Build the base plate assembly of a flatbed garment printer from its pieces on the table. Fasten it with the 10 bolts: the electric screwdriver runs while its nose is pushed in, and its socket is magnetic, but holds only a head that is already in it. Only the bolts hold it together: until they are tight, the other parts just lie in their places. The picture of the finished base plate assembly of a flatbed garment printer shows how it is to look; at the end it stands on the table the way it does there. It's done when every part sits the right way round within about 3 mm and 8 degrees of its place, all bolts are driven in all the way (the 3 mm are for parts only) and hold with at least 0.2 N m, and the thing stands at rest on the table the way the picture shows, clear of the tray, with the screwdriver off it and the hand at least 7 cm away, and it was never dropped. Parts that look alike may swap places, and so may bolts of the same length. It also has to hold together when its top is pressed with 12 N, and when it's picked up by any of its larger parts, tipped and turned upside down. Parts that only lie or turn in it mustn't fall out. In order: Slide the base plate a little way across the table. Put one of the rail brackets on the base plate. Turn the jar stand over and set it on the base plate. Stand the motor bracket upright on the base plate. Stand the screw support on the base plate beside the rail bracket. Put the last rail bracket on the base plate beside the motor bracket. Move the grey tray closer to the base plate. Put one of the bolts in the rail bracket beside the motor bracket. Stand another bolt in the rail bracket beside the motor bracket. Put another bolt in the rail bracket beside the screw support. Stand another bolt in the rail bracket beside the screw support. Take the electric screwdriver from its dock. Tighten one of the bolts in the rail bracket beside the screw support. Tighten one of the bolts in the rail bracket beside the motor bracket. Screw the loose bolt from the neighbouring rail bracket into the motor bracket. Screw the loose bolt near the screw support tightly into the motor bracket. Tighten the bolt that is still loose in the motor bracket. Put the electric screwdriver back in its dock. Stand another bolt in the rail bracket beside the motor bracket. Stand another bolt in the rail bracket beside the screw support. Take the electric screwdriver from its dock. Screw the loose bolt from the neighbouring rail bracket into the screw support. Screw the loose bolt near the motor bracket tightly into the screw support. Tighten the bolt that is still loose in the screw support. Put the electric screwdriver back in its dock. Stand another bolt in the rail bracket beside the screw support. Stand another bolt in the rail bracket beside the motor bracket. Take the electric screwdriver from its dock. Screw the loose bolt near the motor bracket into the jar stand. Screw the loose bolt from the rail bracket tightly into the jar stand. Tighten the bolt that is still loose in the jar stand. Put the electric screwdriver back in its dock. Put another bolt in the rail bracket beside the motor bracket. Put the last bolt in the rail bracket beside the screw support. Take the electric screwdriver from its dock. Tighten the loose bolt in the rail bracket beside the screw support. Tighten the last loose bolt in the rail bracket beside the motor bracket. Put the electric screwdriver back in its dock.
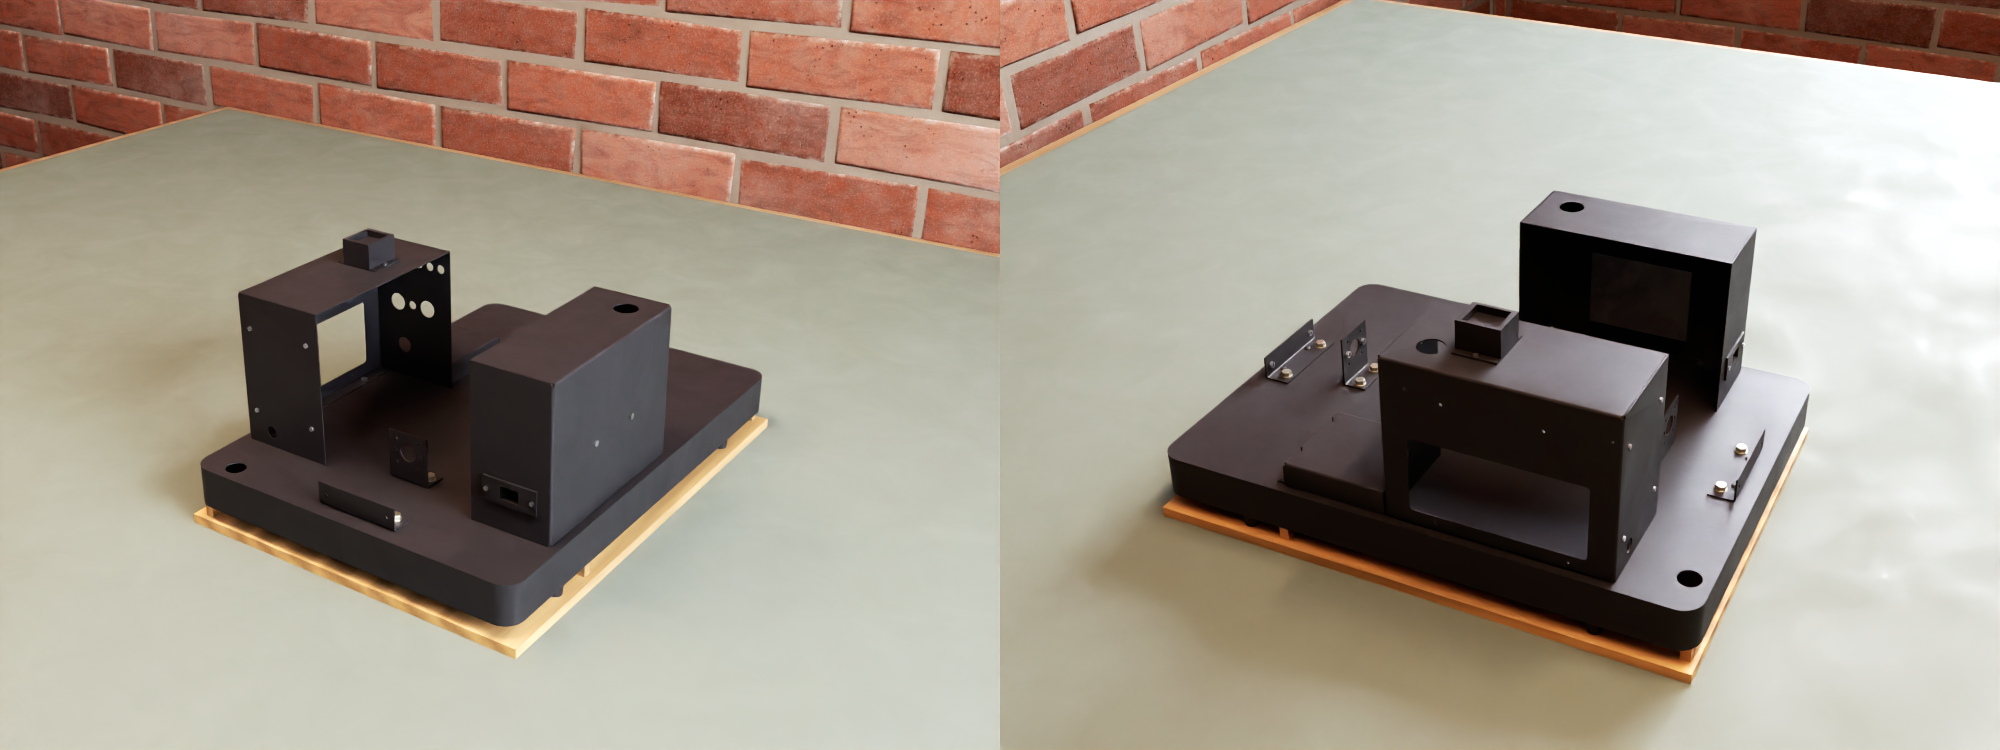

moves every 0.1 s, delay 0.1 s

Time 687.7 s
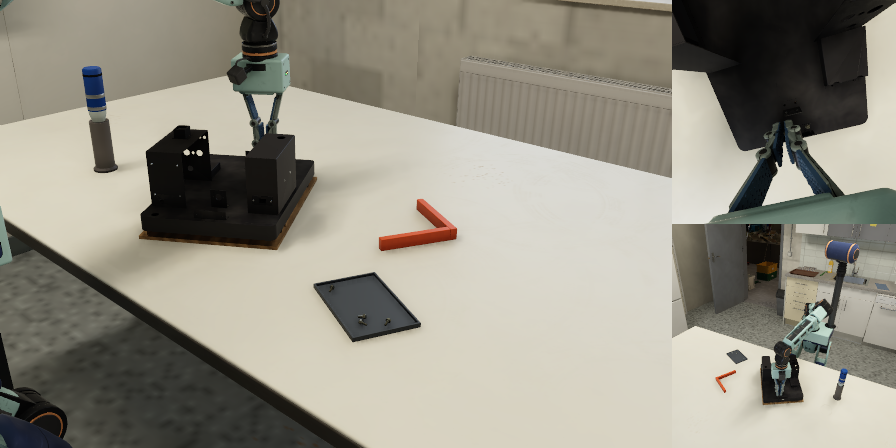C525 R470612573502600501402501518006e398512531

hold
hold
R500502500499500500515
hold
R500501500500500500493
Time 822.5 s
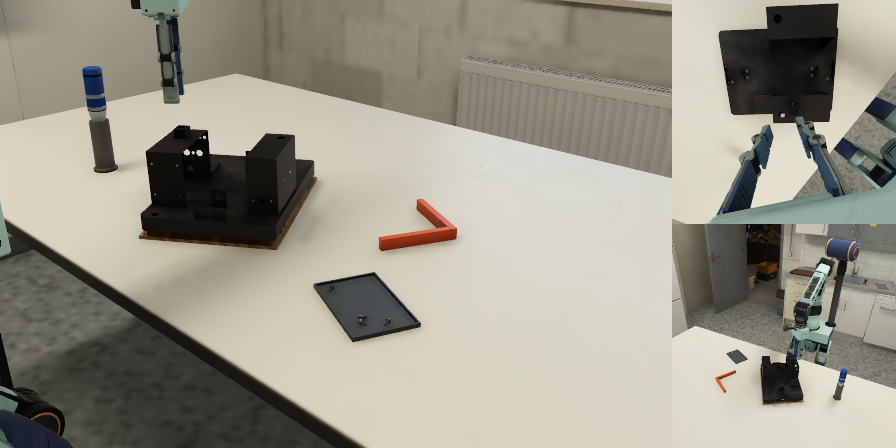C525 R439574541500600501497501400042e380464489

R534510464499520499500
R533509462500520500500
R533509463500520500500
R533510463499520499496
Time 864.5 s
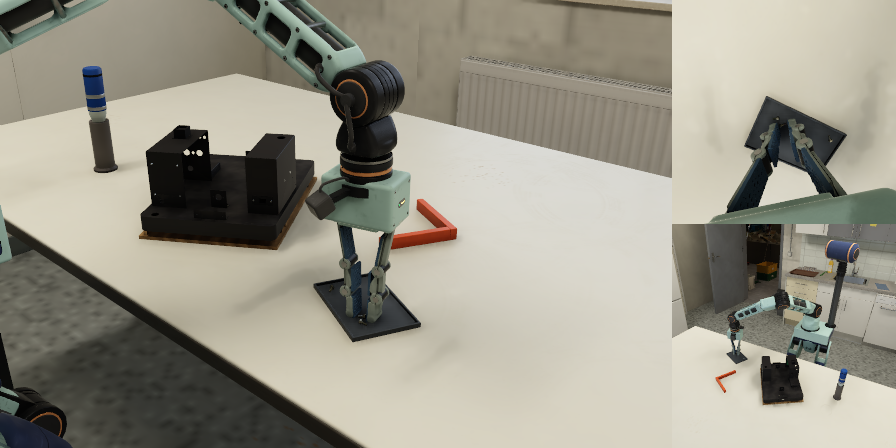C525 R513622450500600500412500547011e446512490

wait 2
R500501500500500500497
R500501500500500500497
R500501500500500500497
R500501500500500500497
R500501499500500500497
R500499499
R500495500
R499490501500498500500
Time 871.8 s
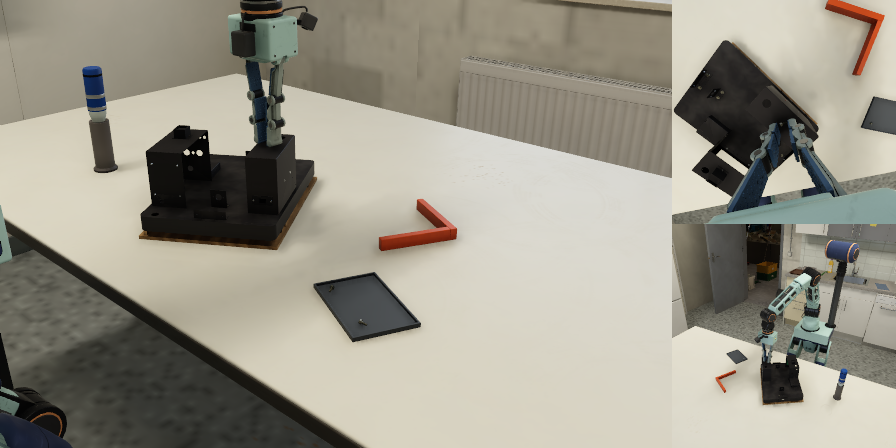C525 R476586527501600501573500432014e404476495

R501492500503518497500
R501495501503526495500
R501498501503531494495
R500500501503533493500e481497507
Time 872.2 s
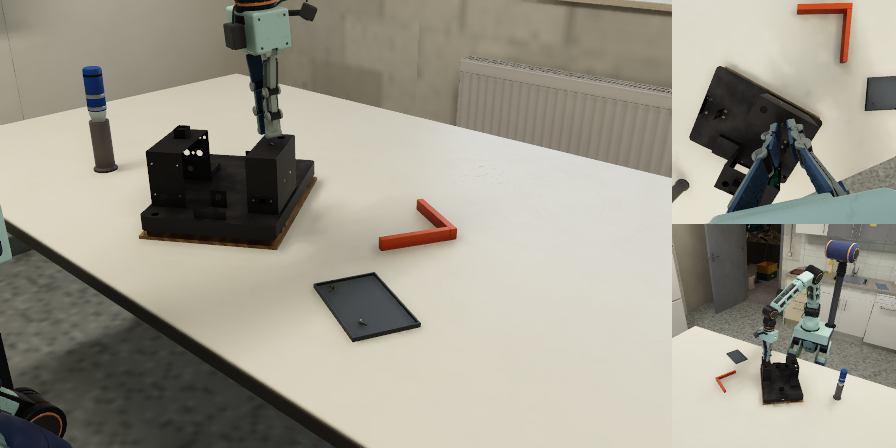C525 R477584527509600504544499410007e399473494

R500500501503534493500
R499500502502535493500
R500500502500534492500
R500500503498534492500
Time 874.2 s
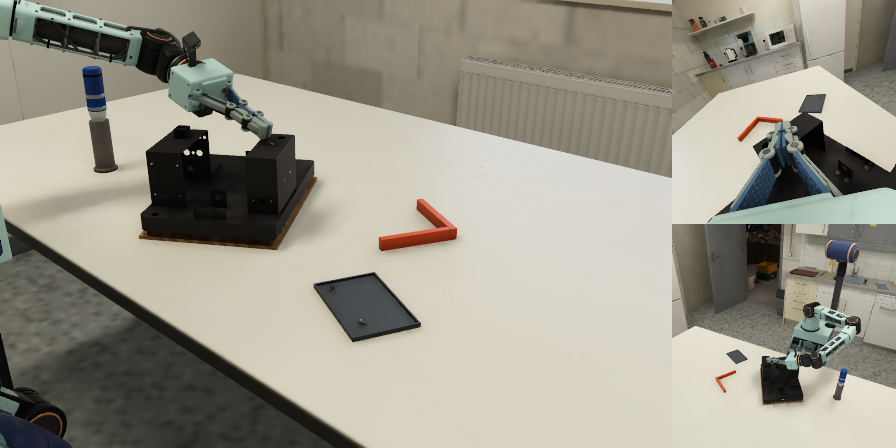C525 R472587532574527438436501424000e345542539

R500501500
hold
hold
hold
hold
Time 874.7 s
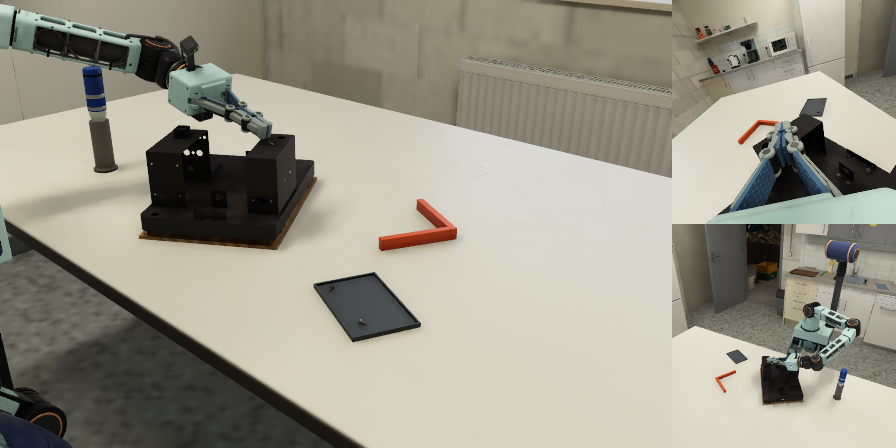C525 R473587532574526438435500424000e345544540

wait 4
R500502500
R501504499
R501505499
R502505498
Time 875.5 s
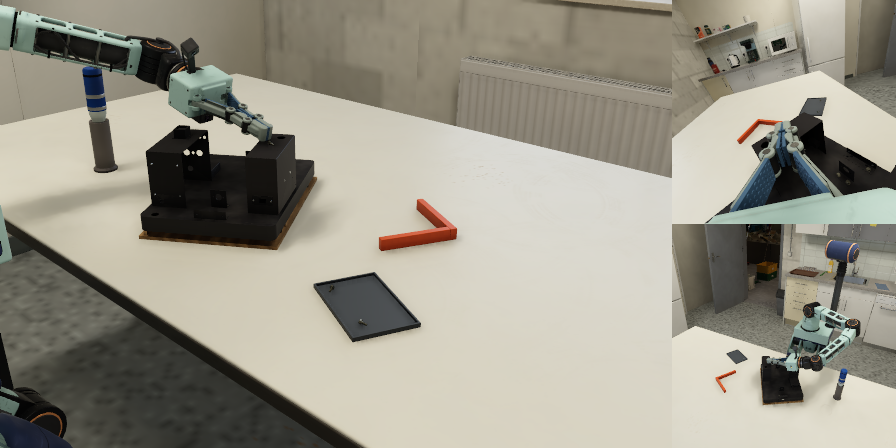C525 R473589532574526438435500424000e345544540

hold
R502501498
hold
R502499499
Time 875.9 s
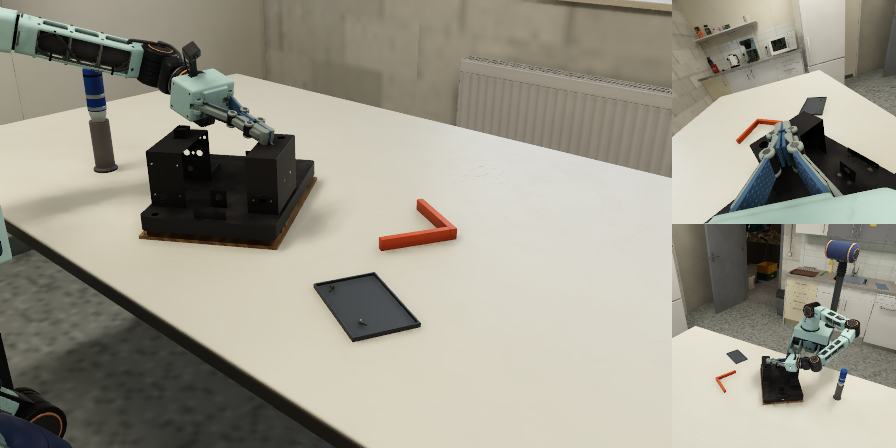C525 R474590531574526438435500424000e346545540

hold
hold
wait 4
R499499501
R498499501
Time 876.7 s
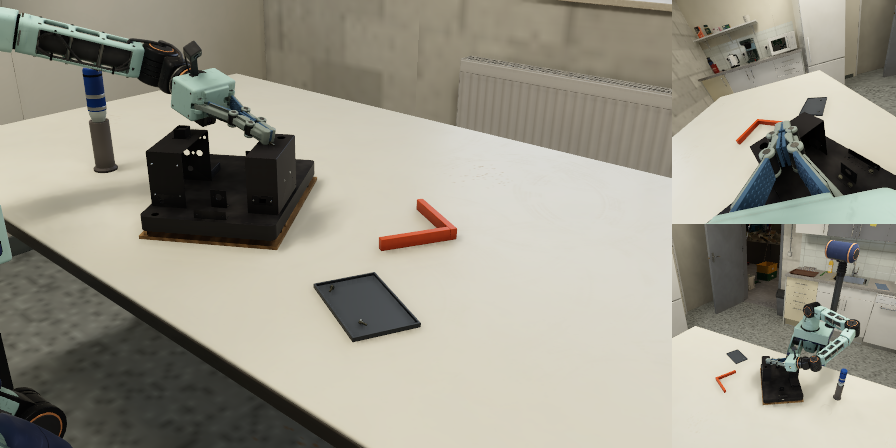C525 R474589531574526438435500424000e346545540

R498499501
R499500500500500500514
R500500500500500500513
hold
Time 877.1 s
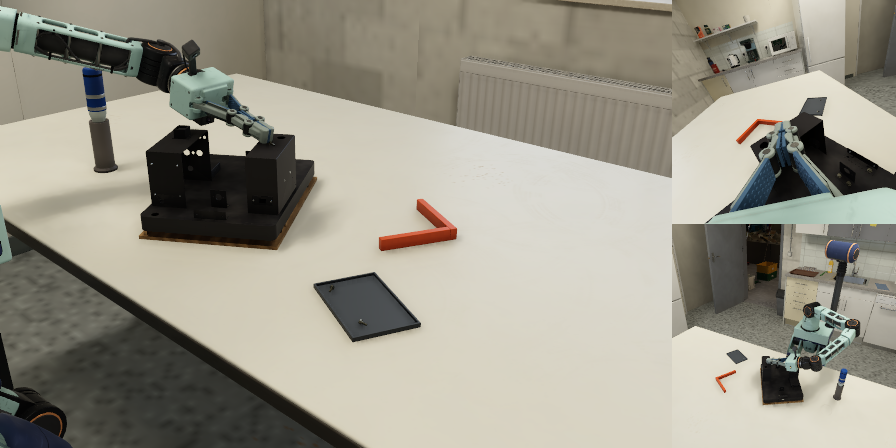C525 R473589531574526438435500424006e346544540

hold
hold
R501500499
R502500499
R503499498
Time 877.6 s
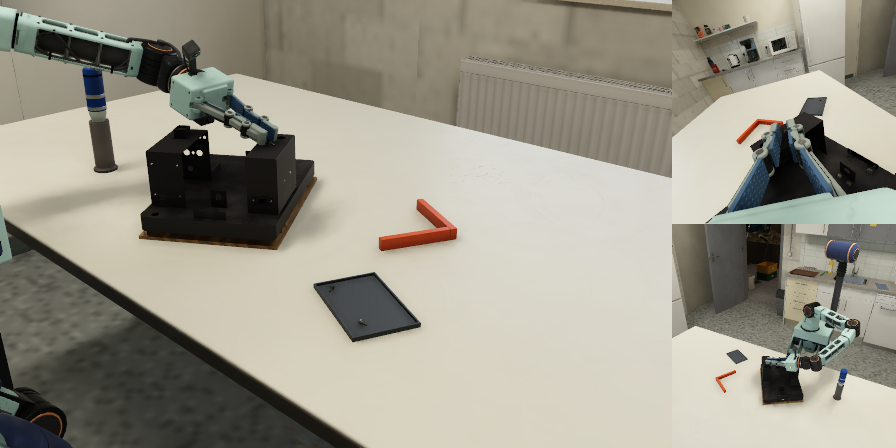C525 R474589531574526438435500424013e346544540

R503499498
R502499498
hold
hold
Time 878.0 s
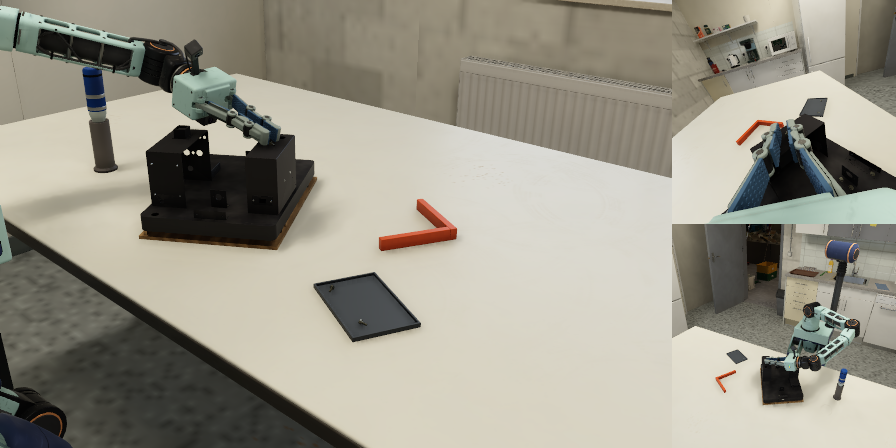C525 R475589531574526438435500424013e346544540

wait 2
R500502500
R500503500
R500503500
hold
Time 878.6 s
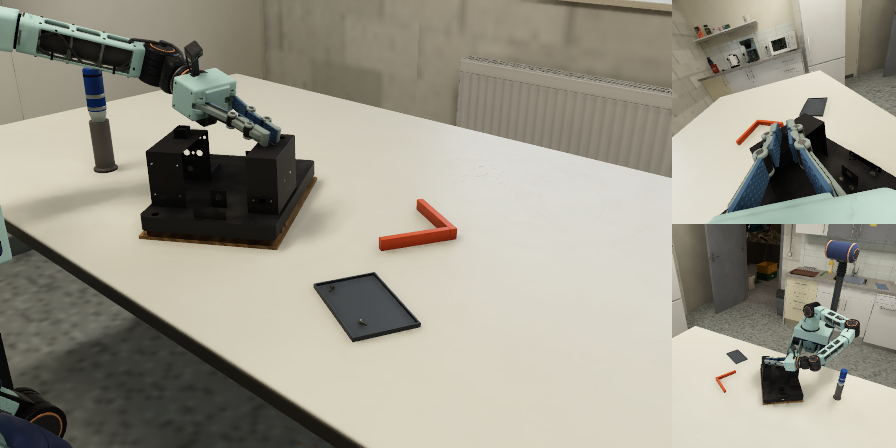C525 R475589531574526438435500424013e346545540

hold
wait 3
R500501500500500500494
R500501500500500500494
R500501500500500500494
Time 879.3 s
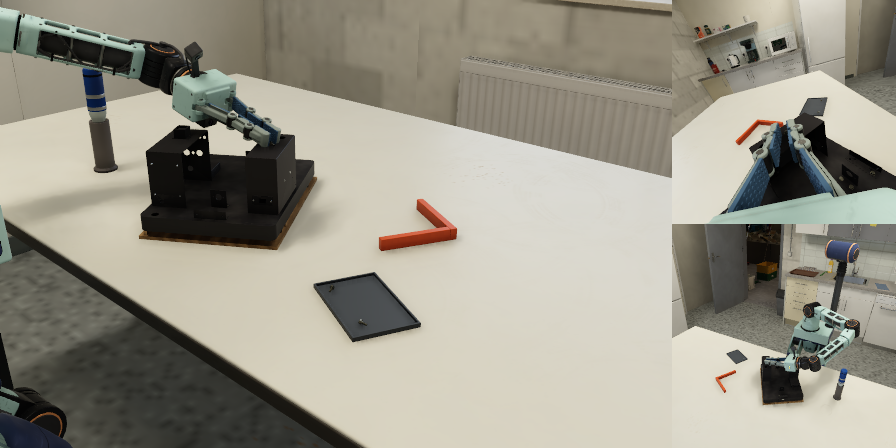C525 R474590530574526438435500424007e346545540

hold
hold
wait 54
R500499500501500501500
R500497500
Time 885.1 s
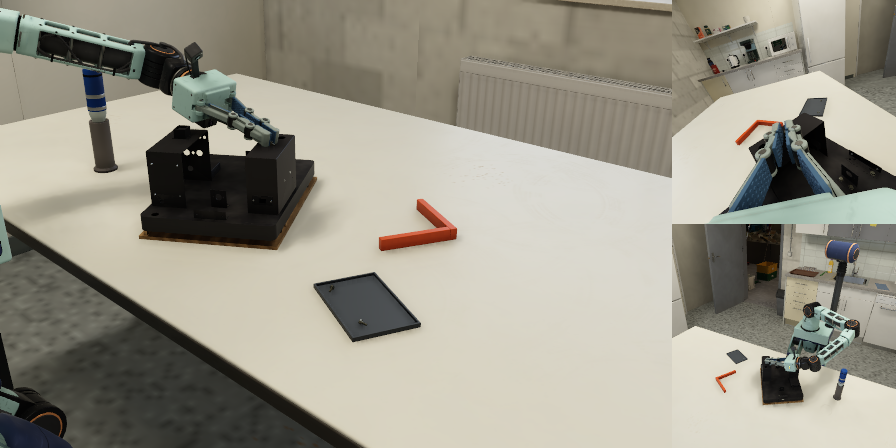C525 R474589530574527438435500424007e346545540

R501495500503500504500
R501493500506500507500
R502492498510500511500
R503492498513500515500
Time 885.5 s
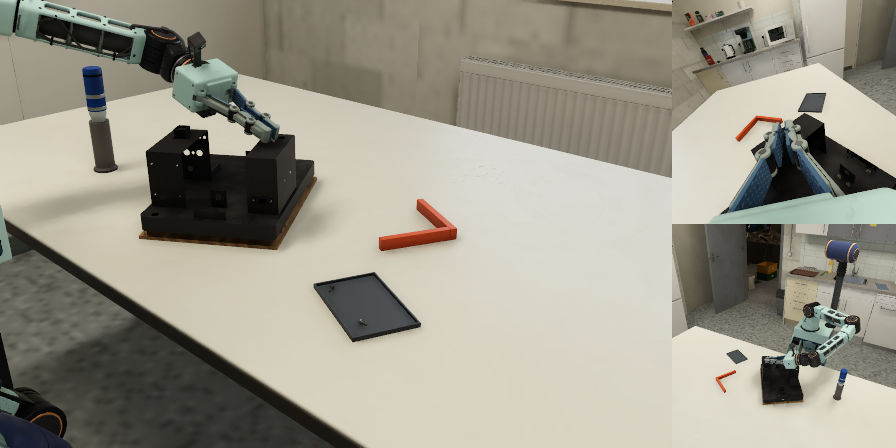C525 R475586530569543442435500424007e349533539

R503493497515500518500
R503495497516499519500
R501496497515495518500
R499496497513490516500
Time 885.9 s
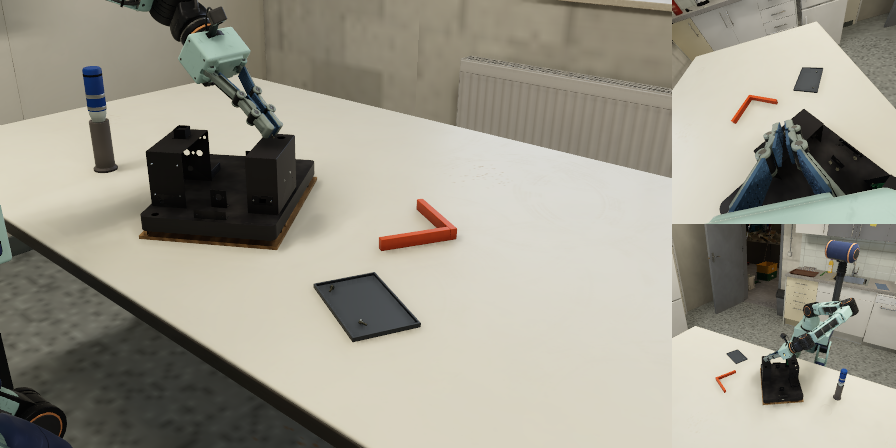C525 R476584529557569455438500422007e360505531

R497497497510484514500
R496498496507477513500
R494499496505472512500
R493500497504469511500
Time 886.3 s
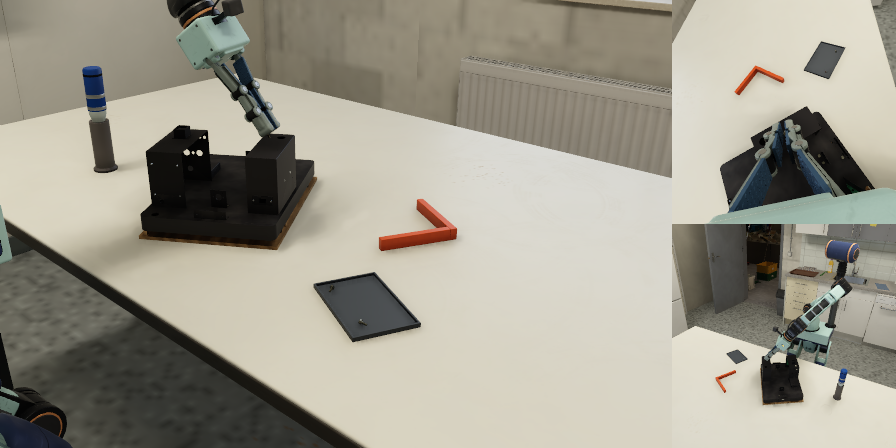C525 R474583527552584482466500406007e367481513

R493500497502467511500
R493500497501467512500
R493499498500467512500
R493499499498467511500
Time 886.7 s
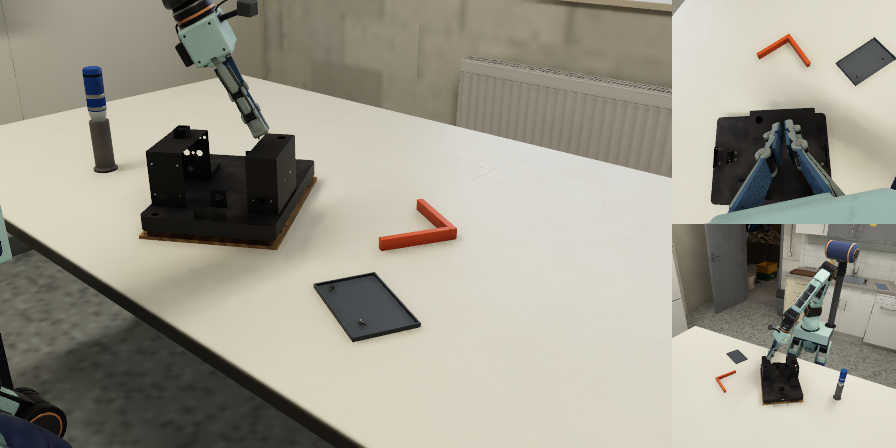C525 R471584526540592506515500401007e382467489

R492499500497466511500
R493500500496467511500
R493501500495467510500
R491502500493467509500
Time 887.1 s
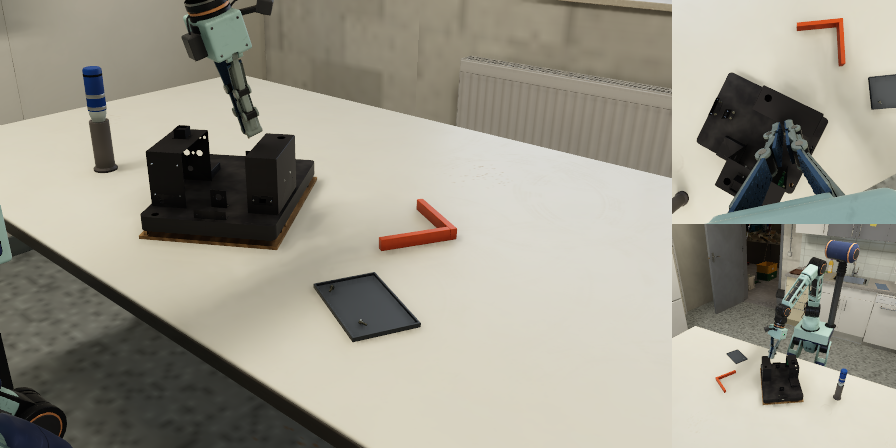C525 R468583526519597515562500421007e392465481

R491501500492467508500
R491501500491467507500
R491505500491470505500
R492509500492473504500
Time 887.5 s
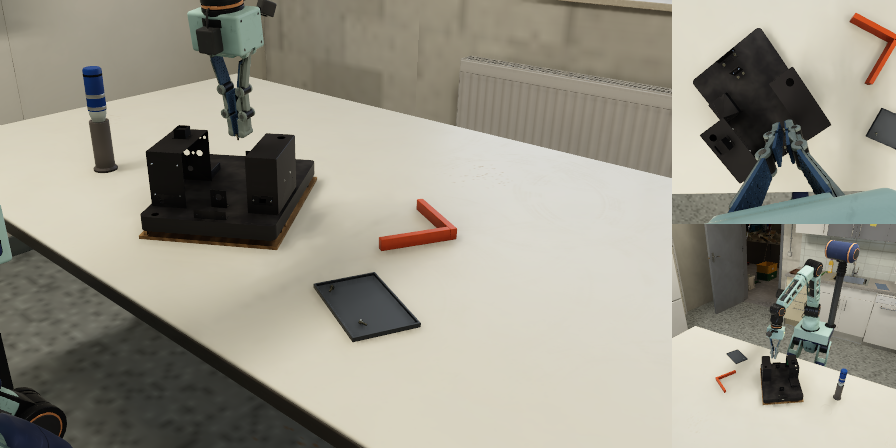C525 R464584526504600507591499459007e398468483

R494517500494479503500
R497524500496487501500e508509516
R497528500497493500500
R498528499
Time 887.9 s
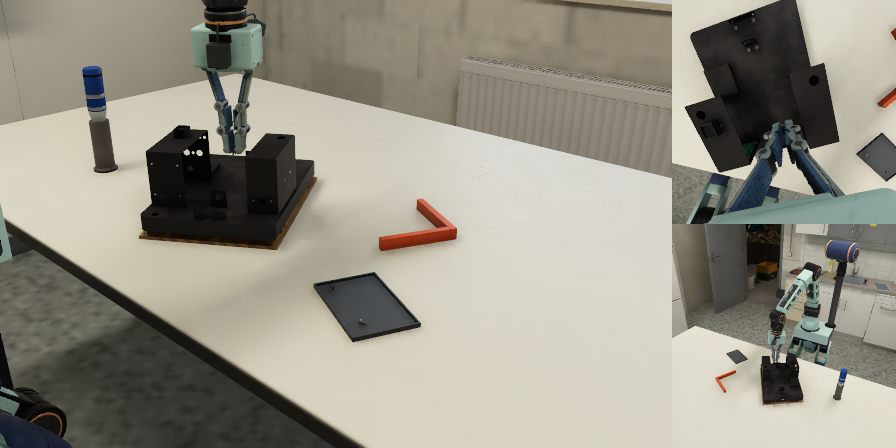C525 R462596526500600500598500482006e402472490

R500523498
R500515499
R500508500
R500503500
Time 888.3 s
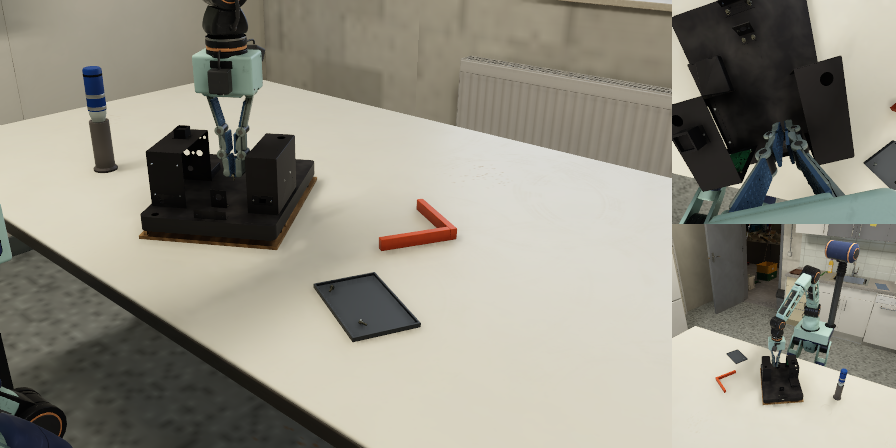C525 R462601526500600500598500482006e404474492

hold
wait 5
R500500499
R499500494
R498500488
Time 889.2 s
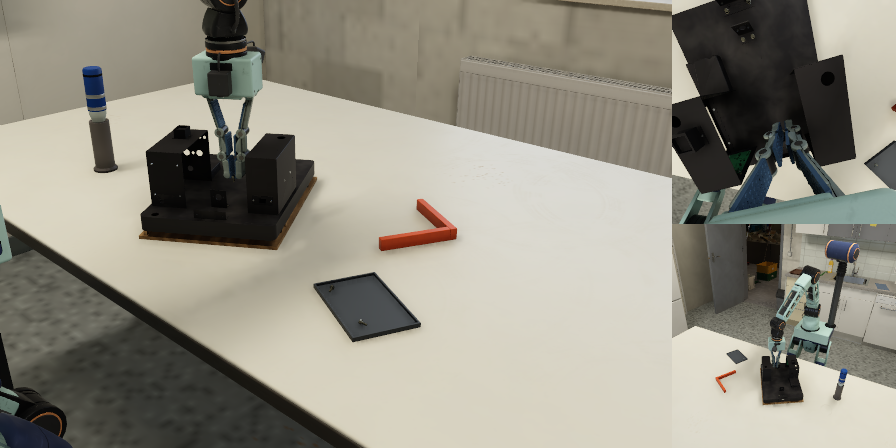C525 R462602525500600500598500482006e404474492

R496501480
R494503474500499500500
R495508475
R497513480
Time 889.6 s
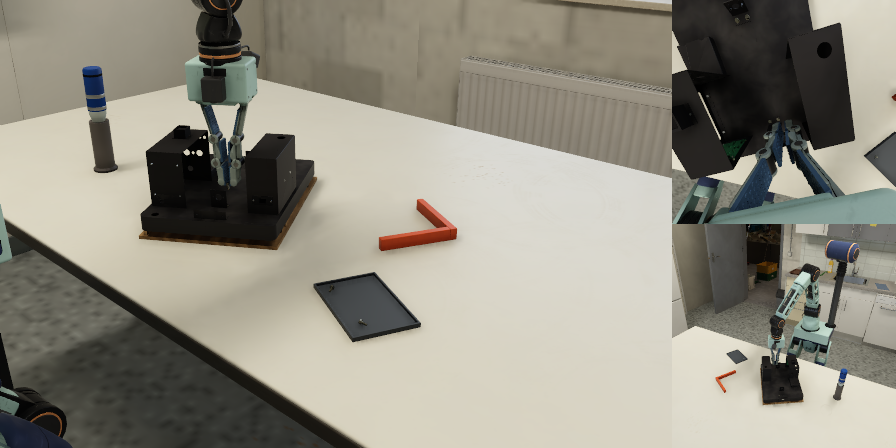C525 R460603516501600500598499482006e404471487

R498517488
R498516495
R499512498
R500506499
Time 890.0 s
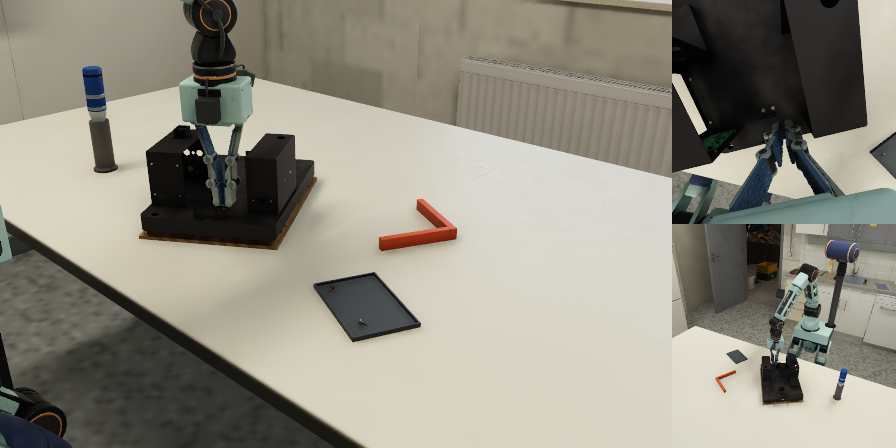C525 R459610511500600500598500482006e407473488

R501502499
hold
R500500500
hold
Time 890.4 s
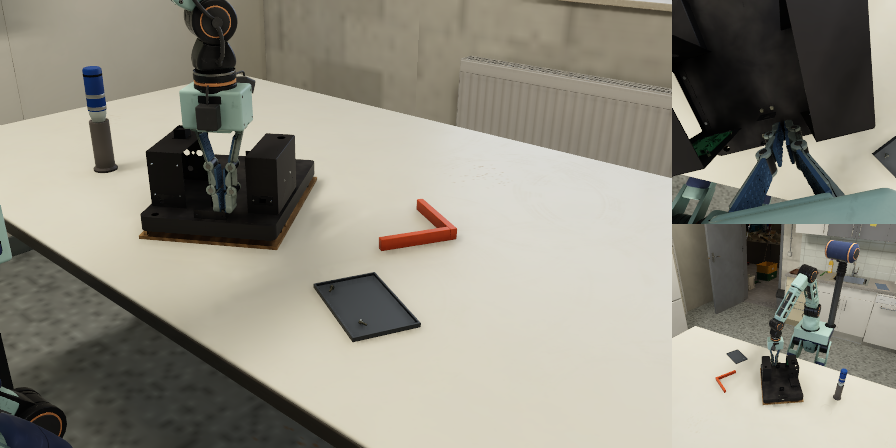C525 R459610511500600500598500482006e407473488

hold
hold
R500500500501500501500
R500500500501500502500
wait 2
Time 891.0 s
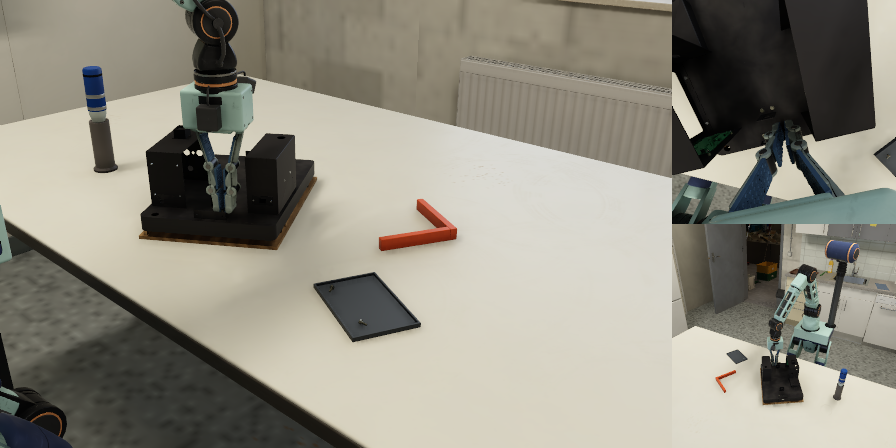C525 R459610511499600501598501482006e408474488

R500500500
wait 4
R500500500499500500500
hold
hold
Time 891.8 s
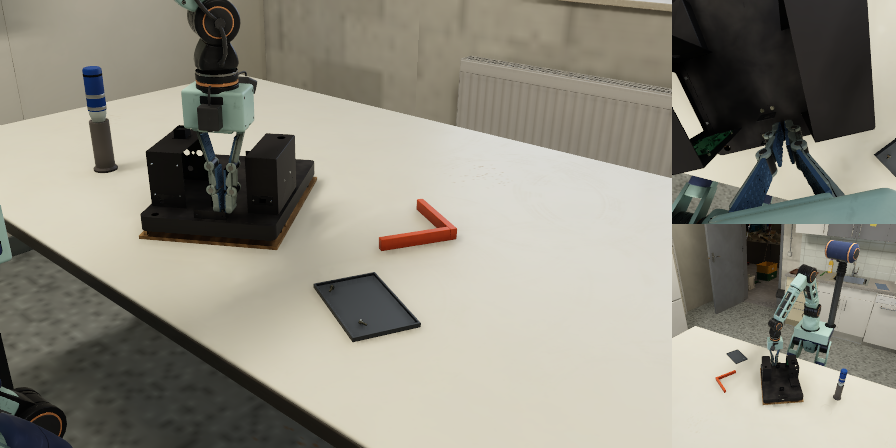C525 R459610511499600500598501482006e408474488

hold
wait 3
R500501500
R500503500
R500504500e499504501
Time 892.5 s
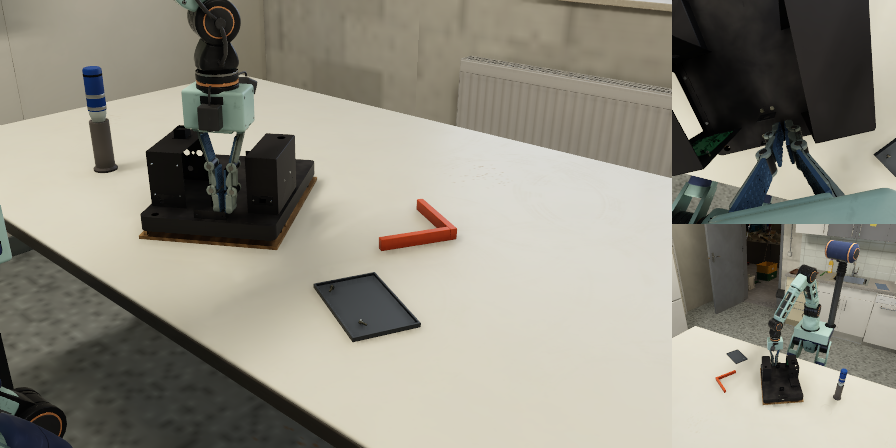C525 R459611511499600500598501482006e408474488

hold
hold
hold
hold
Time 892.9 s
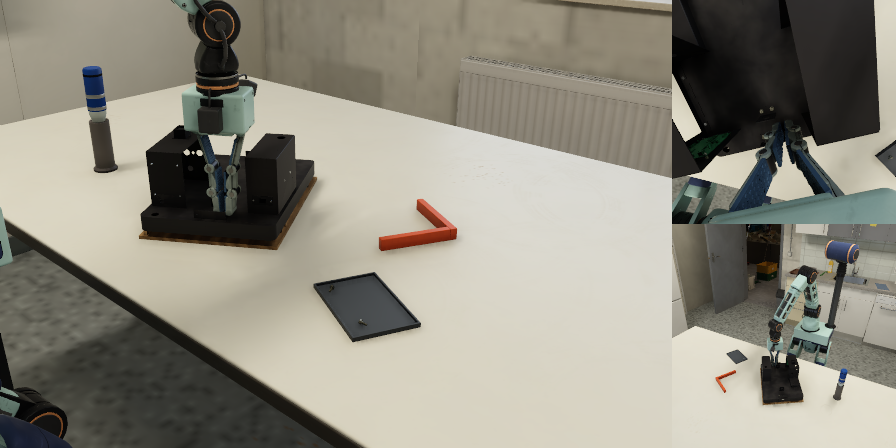C525 R459612511499600500598501482006e408475489

hold
hold
R500501500
R500503500
R500503500
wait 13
R500502500500500500505
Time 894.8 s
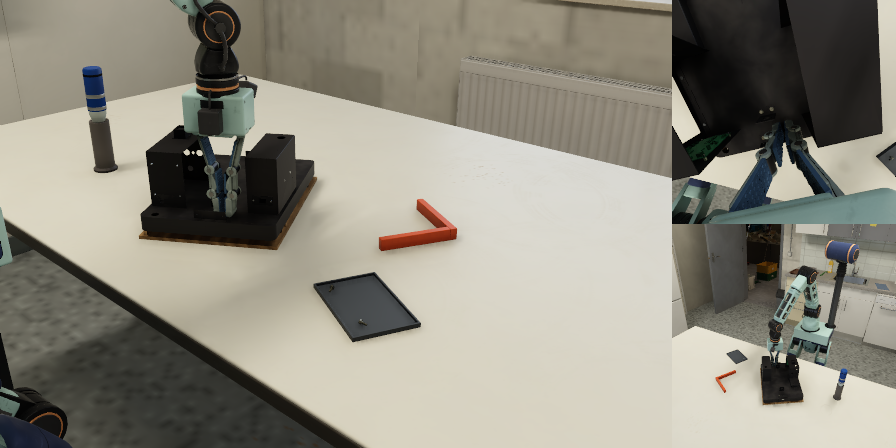C525 R459612511499600500598501482006e408475489

hold
hold
hold
hold
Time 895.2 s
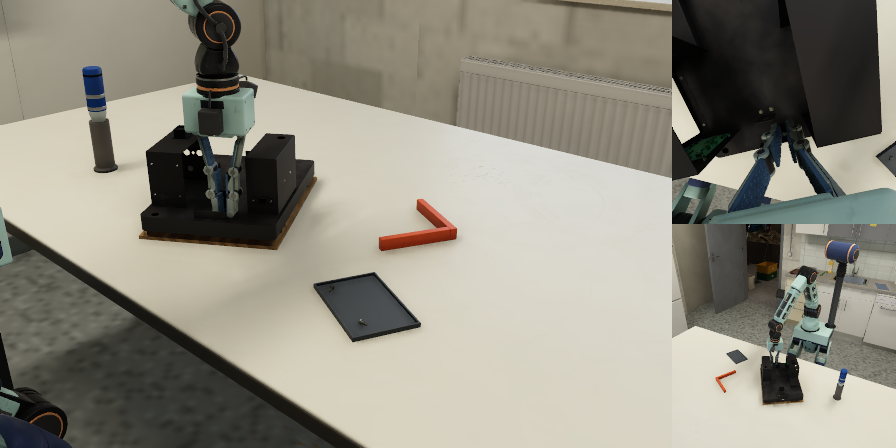C525 R459612511499600500598501482011e408475489

hold
hold
R499501500500500500503
R499501500500500500503
R499501500500500500503
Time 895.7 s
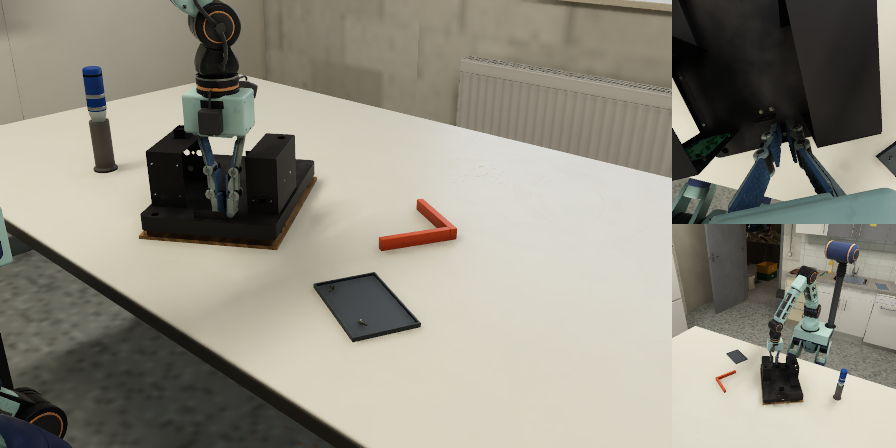C525 R459612511499600500598501482014e408475489

R500501500500500500496
hold
hold
hold
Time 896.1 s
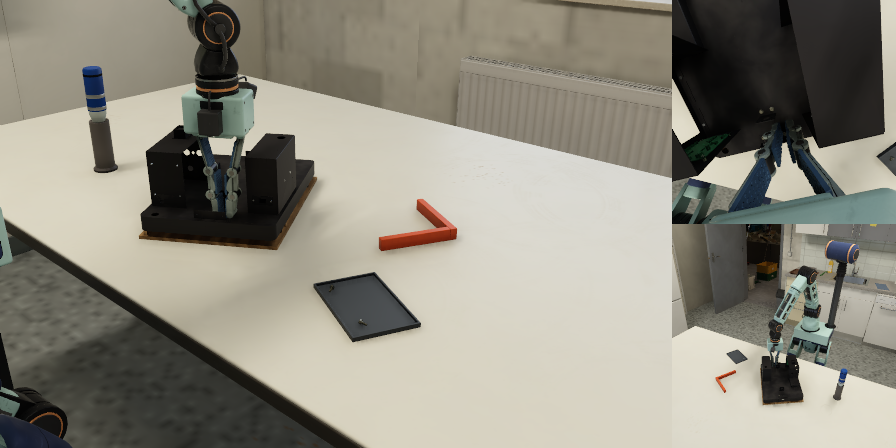C525 R459612511499600500598501482009e408475489

hold
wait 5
R500499500
R500495500e500495500
R500492500
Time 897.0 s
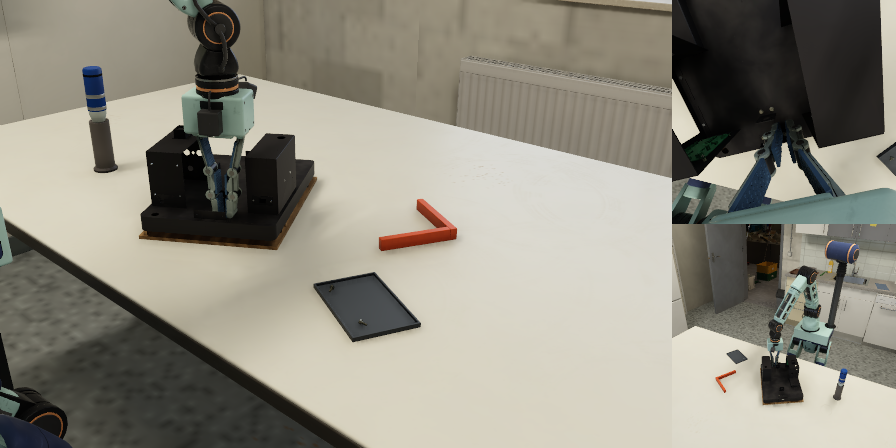C525 R459611511499600500598501482009e408474489

R500493500e501493500
hold
hold
R500501500
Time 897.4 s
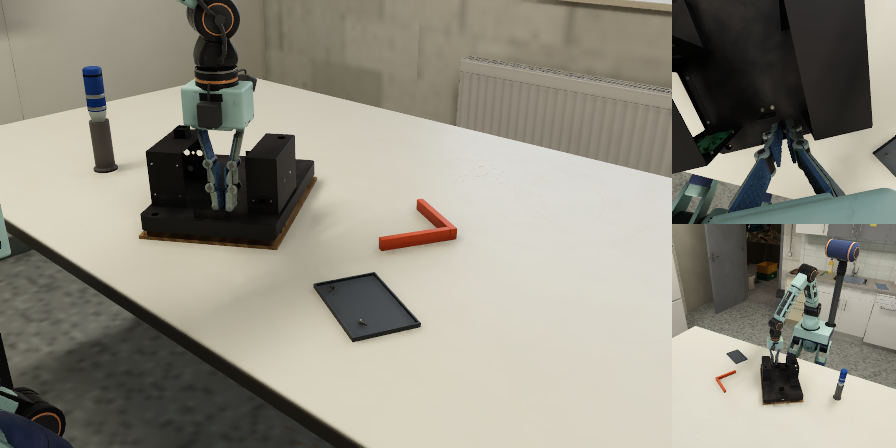C525 R459610511499600500598501482009e408473489

hold
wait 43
R500499500
R500496500500500499500
R500491500
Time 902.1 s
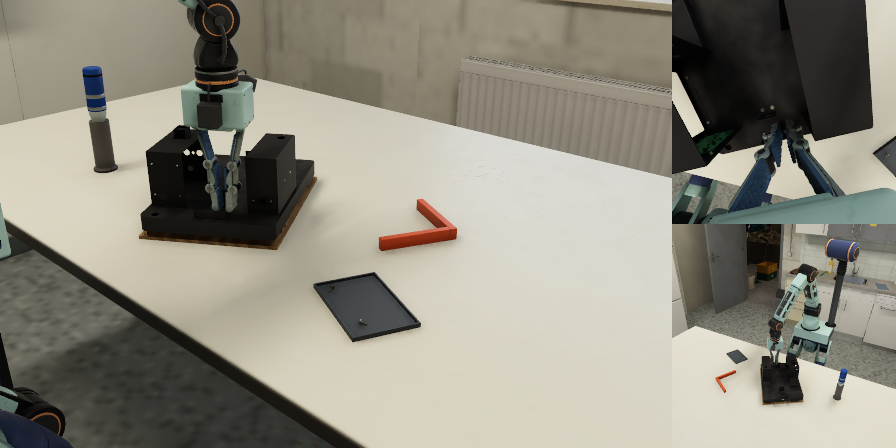C525 R459609511499600500598501482009e408472489

R500484500500500499500
R500477501
R499471502
R497467505500500500503
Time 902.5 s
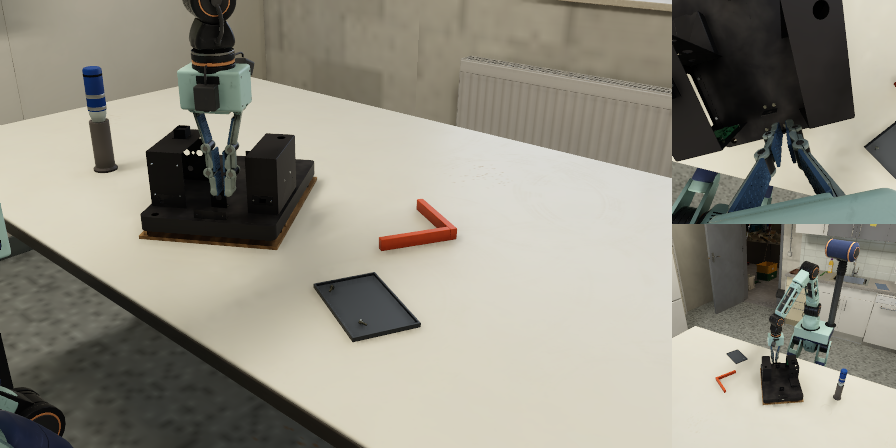C525 R459600511500600500598500482009e402468485

R492467510500501500500
R486470514499502500504
R480473522499503500500
R475476528500504501504
